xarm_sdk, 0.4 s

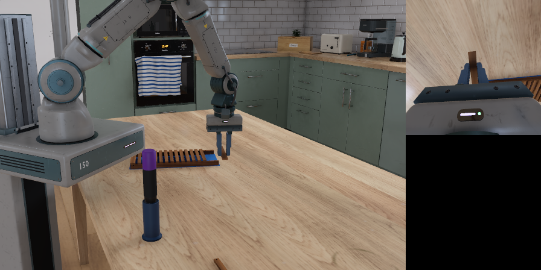R 377 356 88, 0 0 -100, -85 -52 0, 17. Base. Camera 910 -866 513, -43 86 -27, 90 45 0
arm.set_servo_cartesian([377.1, 355.8, 88.0, -179.9, -0.3, -58.6])
arm.set_gripper_position(128)
base.move(0.0, 0.0, 0.0)

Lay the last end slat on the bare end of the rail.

arm.set_servo_cartesian([320.3, 433.8, 69.7, -179.8, -0.3, -57.3])
arm.set_gripper_position(104)
base.move(-0.3, 0.0, 0.0)
